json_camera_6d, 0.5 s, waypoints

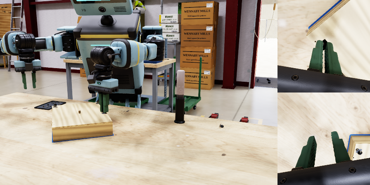R -516 -31 1320, 0 97 23, 87 -11 48, 29. L -135 64 1091, 0 97 23, -81 -13 57, 6. Base. Camera 1168, -1 -97 -22
{"right": {"position": [-0.516, -0.031, 1.320], "rotation": [-0.495, -0.195, 0.847, 0.869, -0.115, 0.482], "gripper": 0.029}, "left": {"position": [-0.135, 0.064, 1.091], "rotation": [-0.581, 0.188, -0.792, -0.814, -0.133, 0.566], "gripper": 0.006}, "base": [0.000, 0.000, 0.000]}

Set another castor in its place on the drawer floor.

{"right": {"position": [-0.516, -0.031, 1.320], "rotation": [-0.495, -0.194, 0.847, 0.869, -0.115, 0.482], "gripper": 0.029}, "left": {"position": [-0.133, 0.081, 1.086], "rotation": [-0.572, 0.185, -0.799, -0.820, -0.127, 0.558], "gripper": 0.000}, "base": [0.000, 0.000, 0.000]}
